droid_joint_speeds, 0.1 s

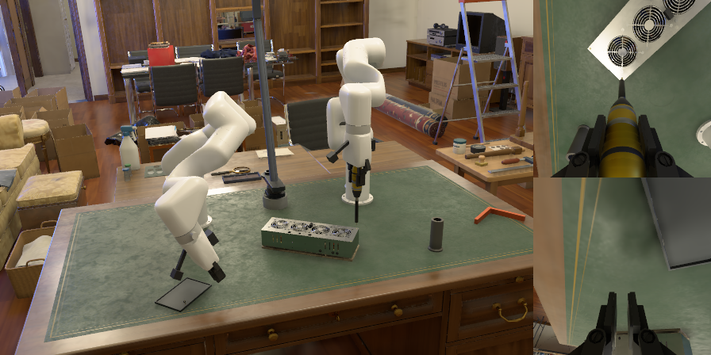R joints -131 -52 108 109 71 85 19, 566 -320 75, -5 42 -91, -93 -34 -11, 11. L joints 9 -14 13 127 4 67 -59, 430 168 255, 0 -1 -100, -98 -19 0, 32. Camera 1867 -446 856, -91 20 -36, 24 97 -5

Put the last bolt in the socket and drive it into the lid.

[0.17, -0.20, -0.25, 0.06, 0.06, -0.19, 1.39, 0.88, 0.00, 0.00, 0.00, 0.00, 0.00, 0.00, 0.00, 1.00]
